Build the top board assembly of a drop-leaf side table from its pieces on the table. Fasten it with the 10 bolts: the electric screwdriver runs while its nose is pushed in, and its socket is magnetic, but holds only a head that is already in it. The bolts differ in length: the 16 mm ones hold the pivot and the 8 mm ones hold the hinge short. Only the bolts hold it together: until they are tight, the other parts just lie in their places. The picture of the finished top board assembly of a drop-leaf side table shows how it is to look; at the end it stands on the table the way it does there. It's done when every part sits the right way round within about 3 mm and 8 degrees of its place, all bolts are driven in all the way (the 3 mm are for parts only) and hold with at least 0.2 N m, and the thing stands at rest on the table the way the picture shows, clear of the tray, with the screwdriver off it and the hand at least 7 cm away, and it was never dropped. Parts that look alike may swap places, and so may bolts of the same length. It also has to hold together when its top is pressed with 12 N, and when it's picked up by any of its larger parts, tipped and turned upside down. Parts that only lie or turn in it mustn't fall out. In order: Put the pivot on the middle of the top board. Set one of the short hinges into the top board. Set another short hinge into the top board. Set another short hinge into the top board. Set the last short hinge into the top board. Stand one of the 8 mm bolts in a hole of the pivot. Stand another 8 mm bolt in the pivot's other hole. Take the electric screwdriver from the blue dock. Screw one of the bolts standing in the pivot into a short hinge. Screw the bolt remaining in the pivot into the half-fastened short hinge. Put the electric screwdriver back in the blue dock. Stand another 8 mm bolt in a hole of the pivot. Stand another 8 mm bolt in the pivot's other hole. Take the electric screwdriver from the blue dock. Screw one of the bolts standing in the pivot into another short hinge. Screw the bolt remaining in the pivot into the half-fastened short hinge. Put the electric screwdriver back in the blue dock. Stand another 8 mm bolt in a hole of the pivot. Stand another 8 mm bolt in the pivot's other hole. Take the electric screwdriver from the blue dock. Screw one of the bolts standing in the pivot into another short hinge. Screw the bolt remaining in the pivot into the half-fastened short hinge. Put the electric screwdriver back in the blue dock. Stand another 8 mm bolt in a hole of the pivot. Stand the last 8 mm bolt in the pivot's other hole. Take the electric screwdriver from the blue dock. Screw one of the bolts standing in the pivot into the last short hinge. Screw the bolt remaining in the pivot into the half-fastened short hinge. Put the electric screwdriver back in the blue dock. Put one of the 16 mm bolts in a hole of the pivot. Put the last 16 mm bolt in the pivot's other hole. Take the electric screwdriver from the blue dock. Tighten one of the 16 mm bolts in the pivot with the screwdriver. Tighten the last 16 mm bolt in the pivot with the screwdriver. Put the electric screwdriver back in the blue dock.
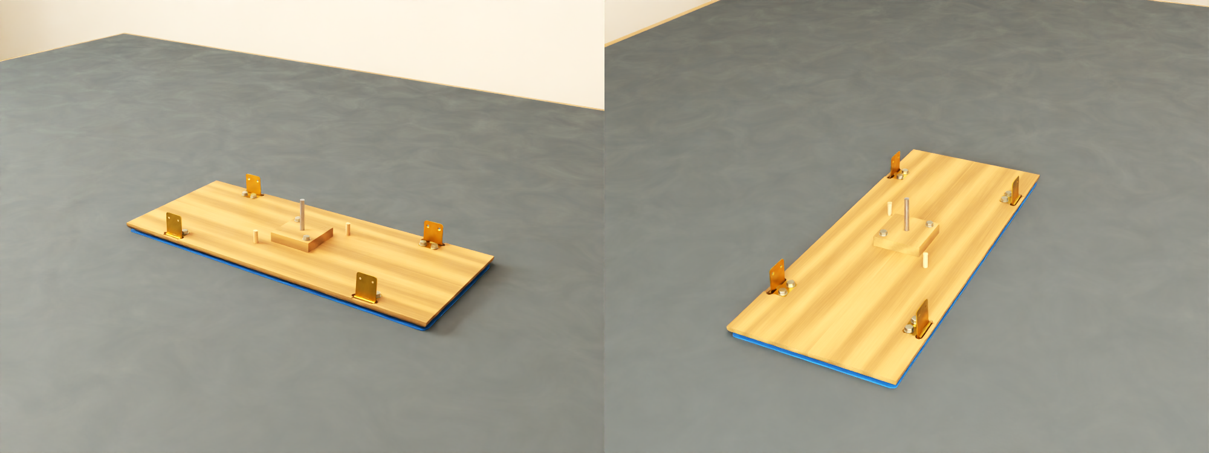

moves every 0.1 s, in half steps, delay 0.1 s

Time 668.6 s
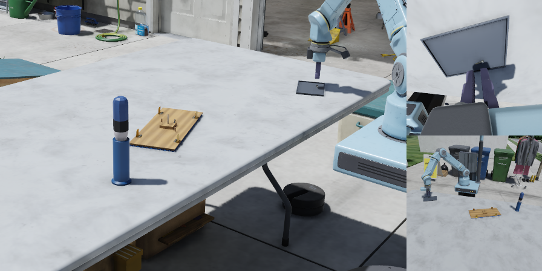C522 R607657796504600499525500597011e632551744

R498474504491546476500
R500478506488546476500
R500484511485548476500
R500492517482548478500
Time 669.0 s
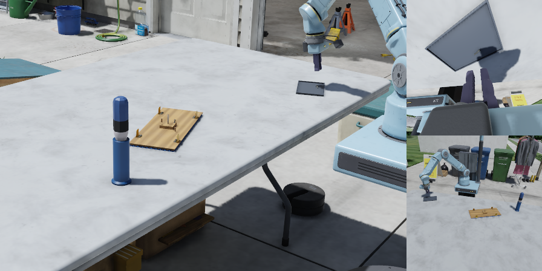C522 R606653797517598489553500585011e624552743

R501498518481548480500
R501502518481548482500
R498508513479546484500
R501516507478546485500
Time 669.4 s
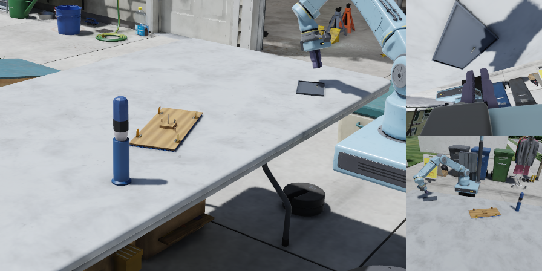C522 R606652801524591465583500556011e617567751

R501522504475548488500
R503522503475548491500
R503522503473548492500
R500522503473546495500
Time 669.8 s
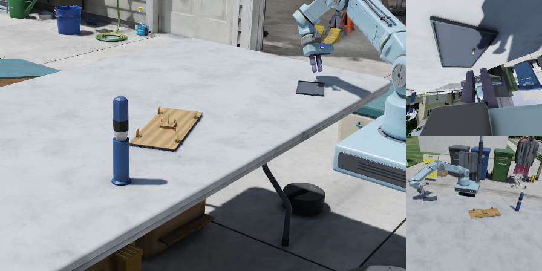C522 R606656802516582445596500527011e618579757

R500524503475544499500
R500526503475544499500
R500528503482534501500
R500526500489520503500
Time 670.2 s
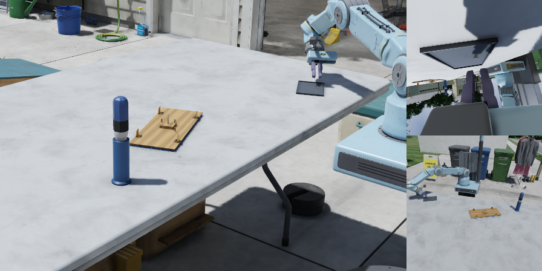C522 R606661803497570429600499495011e623595764

R501516499494510500500
R500508500497504500500
hold
hold
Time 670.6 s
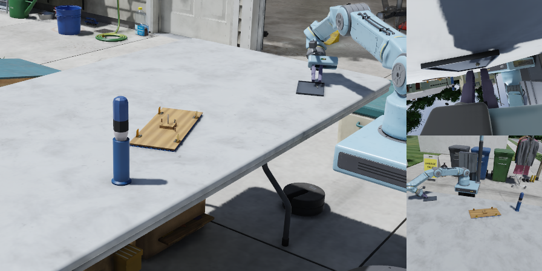C522 R606664803491567426599500488011e625601766

hold
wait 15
R500500497500494500500
R500504489500482500500
R499508484500474500500
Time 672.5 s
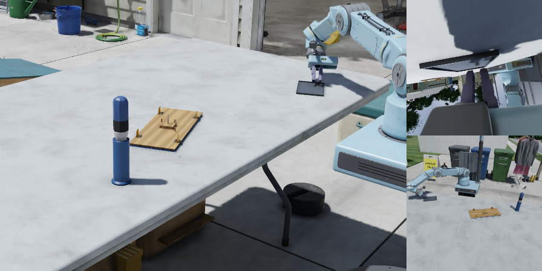C522 R607665802494567426600500491011e625601766

R499508487500474500500
R500508492500482500500
R500504494500492500500
hold
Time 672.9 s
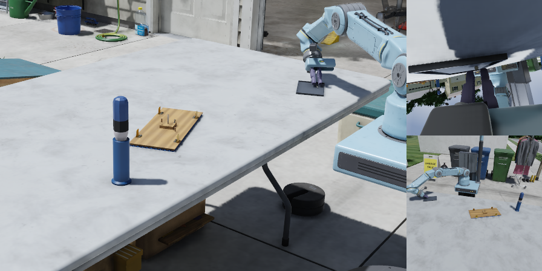C522 R607666800505567426600500507011e621601765

hold
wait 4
R500504500
R500508500
R501510499
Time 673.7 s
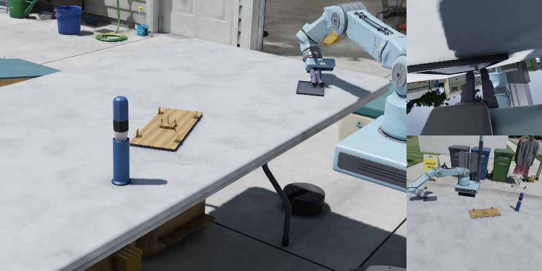C522 R607666800506567426600500508011e621600764

R501508499
R501508499
R500500500
hold
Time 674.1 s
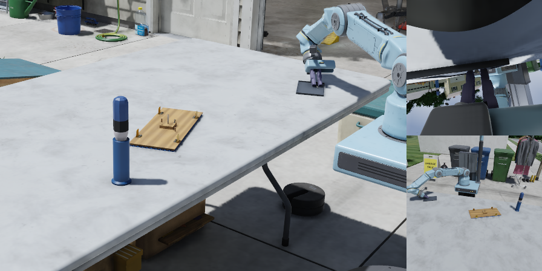C522 R607668800506567426600500508011e621601765

hold
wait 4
R500500500500500500489
hold
hold
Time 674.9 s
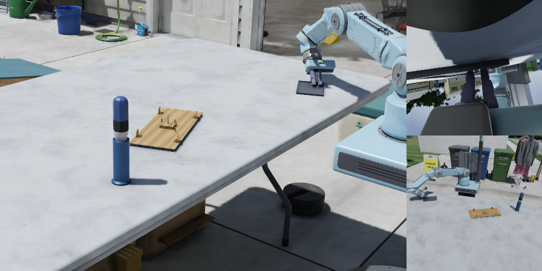C522 R607668800506567426600500508010e621601765

hold
hold
hold
hold
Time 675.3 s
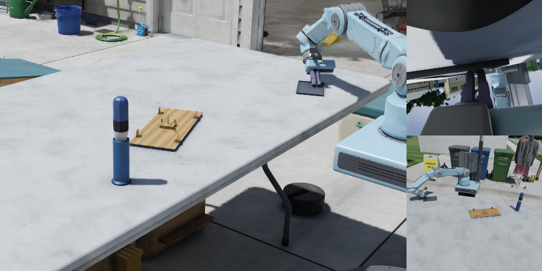C522 R607668800506567426600500508006e621601765

hold
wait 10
R499490499
R499466499
R490440493504500502500
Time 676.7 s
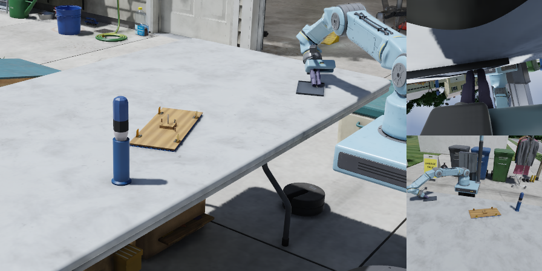C522 R607666799506567426600500507006e621598764

R478428480508502500500
R460430466511502500500
R445456453516502502500
R432480443517504500500
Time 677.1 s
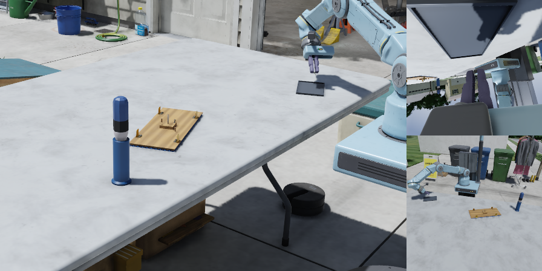C522 R600652794504572431600501506006e616578756

R425492436518504502500
R420498433521504502500
R424502434521504502500
R428502439521504502500
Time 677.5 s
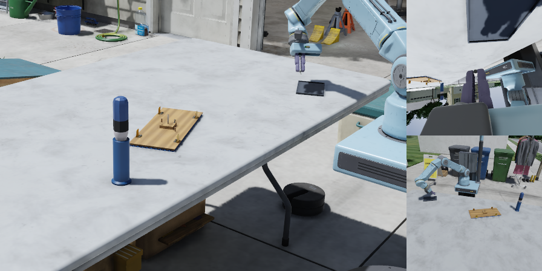C522 R584650779501582442600501503006e607563743

R428498441523504501500
R424496440524504502500
R425500438524504502500
R425502438525504501500
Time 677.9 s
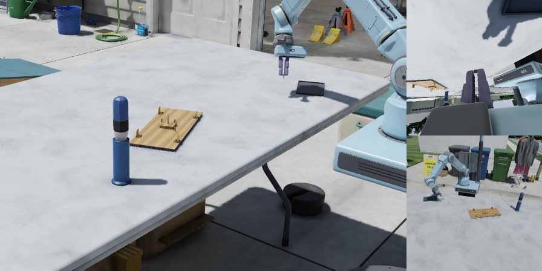C522 R570650768498589455600502501006e600555733

R428500441525504501500
R430498440525504501500
R430496434525504501500
R428498430527504502500
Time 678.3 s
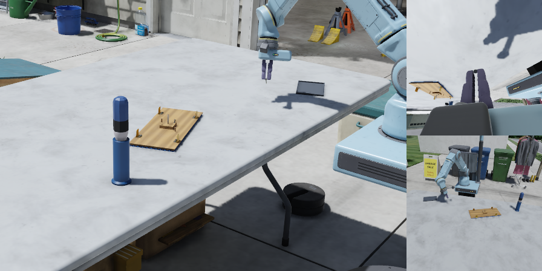C522 R554651754496596473600503498006e592549718

R430500432527504502500
R431500439525504501500
R428498436527504499500
R427496437527504499500
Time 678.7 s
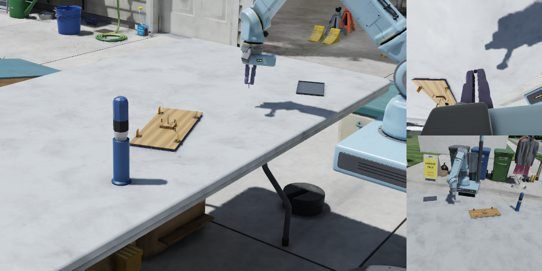C522 R539650739494600492600505496006e585545700

R425500436527502499500
R425506438525502501500
R428504439525504501500
R427502434525504501500
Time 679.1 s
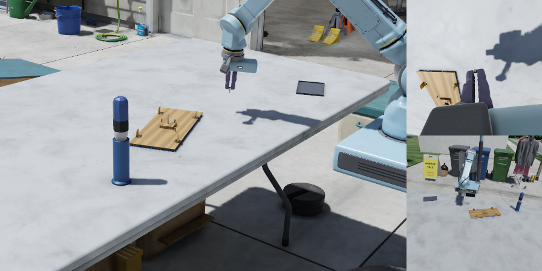C522 R523651725494599512600506495006e575548681

R427502434524504499500
R427502437524502499500
R425500441523502498500
R421500440523502498500
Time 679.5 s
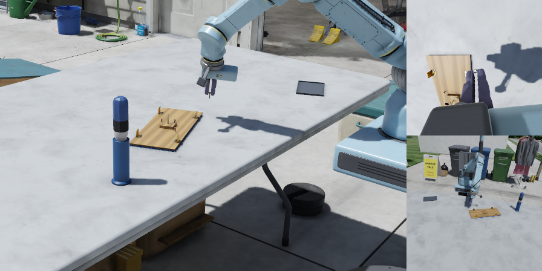C522 R505651710495595532600507493006e566560655

R424502440521502499500
R424502437520502501500
R427504440518502499500
R432506446516502499500
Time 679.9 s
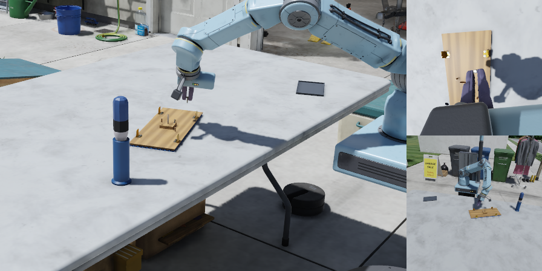C522 R490651697497589545599507493006e561572645

R436506444514502500500
R448512450511500500500
R463526464508500500500
R478536480506500500500
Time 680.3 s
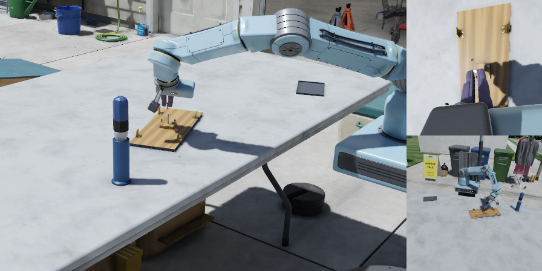C522 R477652685498584555599508492006e555588641

R488534490504500499500
R496524496
R500514500
R501504501
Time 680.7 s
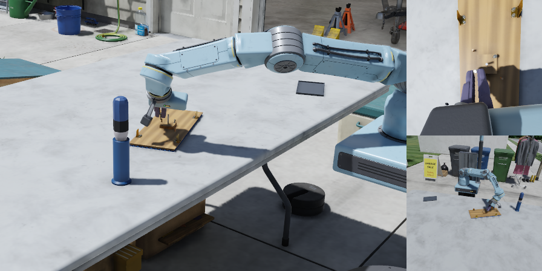C522 R474659682499582557599507492006e553597641

hold
hold
hold
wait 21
R501504499
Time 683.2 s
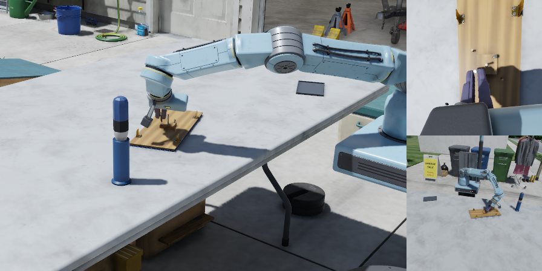C522 R474659682498582557599507492006e553597641

R501508499
R503508497
R503508497
R503506497
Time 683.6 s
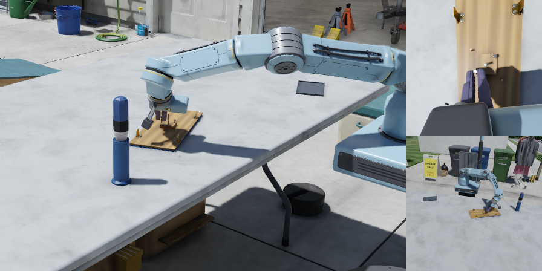C522 R475661682498582557599507492006e553598640

R503508497
R503508497
R503508497
R500500500
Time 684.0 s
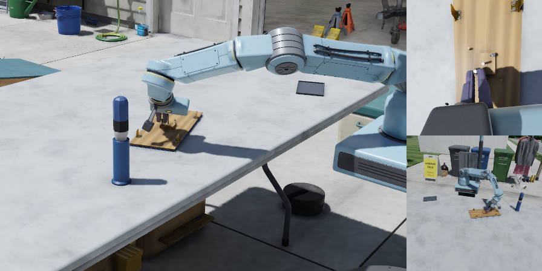C522 R475662682498582557599508492006e553598640

hold
hold
hold
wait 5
R500502503
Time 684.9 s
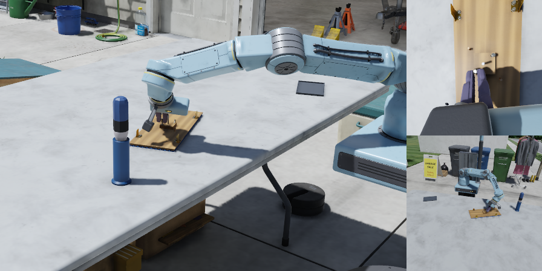C522 R475662682498582557599507492006e553598640

hold
R499502501
R497504500
R499502499
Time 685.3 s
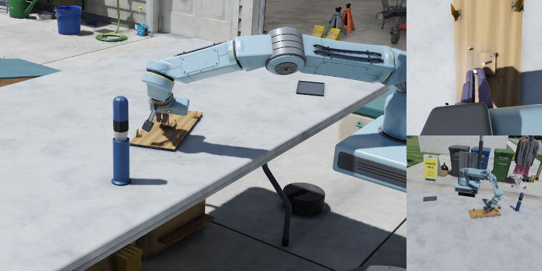C522 R475662682499582557599507492006e553598640

hold
R500500497
R503502497
hold
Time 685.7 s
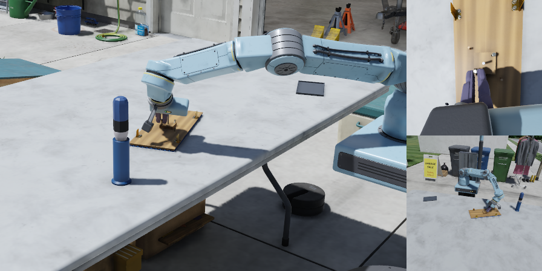C522 R475663681498582557599507492006e553598640

R501500501
R501502504
hold
R500502503
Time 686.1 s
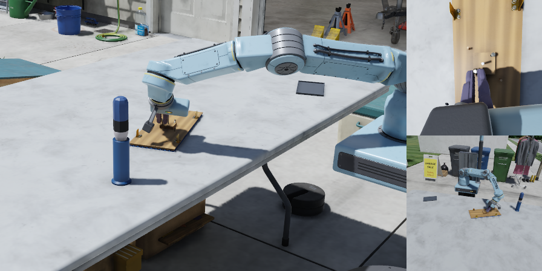C522 R475663682498582557599508492006e553598640

hold
R499502501
R500502500
hold
